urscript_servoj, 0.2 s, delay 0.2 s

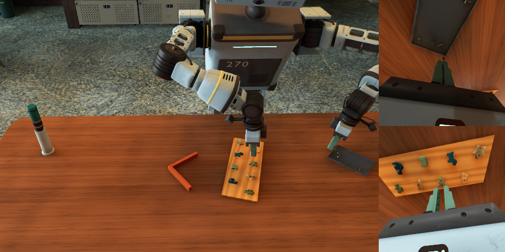R joints 129 18 -114 98 -81 61 -3, 488 -29 75, 0 13 -99, -98 20 3, 12. L joints 123 65 -111 117 -89 64 108, 441 281 53, 1 -21 -98, 85 -52 12, 2. Torso joints 376. Base. Camera 1353 -278 893, -78 1 -63, 2 100 0
servoj([2.2592, 0.3117, -1.9895, 1.7063, -1.4080, 1.0676, -0.0465]) # right
rq_move(227) # right
servoj([2.1442, 1.1289, -1.9351, 2.0343, -1.5494, 1.1127, 1.8797]) # left
rq_move(251) # left
set_torso([0.376])
set_base([0.000, 0.000, 0.0000])

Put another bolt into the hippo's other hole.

servoj([2.2483, 0.3837, -1.9754, 1.7596, -1.4179, 1.0076, -0.0980]) # right
servoj([2.1349, 1.0579, -1.9387, 2.0190, -1.5000, 1.0231, 1.4610]) # left
rq_move(255) # left
set_torso([0.379])
